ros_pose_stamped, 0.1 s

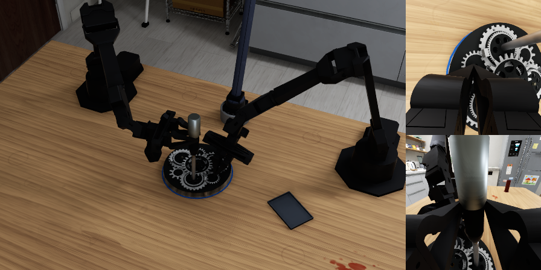R 325 7 190, -17 98 -6, 98 18 7, 29. L 294 58 38, 41 -23 -88, -5 -97 23, 0. Camera 1323 502 1231, -66 -31 -68, -41 91 -1
right_pose: {position: {x: 0.3251, y: 0.0072, z: 0.1898}, orientation: {x: -0.449, y: -0.573, z: -0.459, w: 0.510}}
right_gripper: {position: 0.0291}
left_pose: {position: {x: 0.2943, y: 0.0580, z: 0.0383}, orientation: {x: 0.970, y: 0.001, z: 0.213, w: 0.120}}
left_gripper: {position: 0.0000}

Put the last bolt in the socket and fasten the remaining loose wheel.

right_pose: {position: {x: 0.3250, y: 0.0072, z: 0.1898}, orientation: {x: -0.450, y: -0.572, z: -0.458, w: 0.511}}
right_gripper: {position: 0.0181}
left_pose: {position: {x: 0.2942, y: 0.0579, z: 0.0383}, orientation: {x: 0.970, y: 0.001, z: 0.213, w: 0.120}}
